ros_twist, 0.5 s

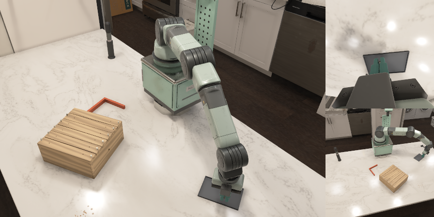R 221 559 42, -10 -5 -99, 55 -83 -2, 6. Camera 762 914 913, -48 -62 -62, -79 61 0

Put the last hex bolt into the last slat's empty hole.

twist: {linear: {x: 0.141, y: -0.105, z: 0.127}, angular: {x: 0.25, y: -0.07, z: -0.12}}
gripper: {position: 0.000}
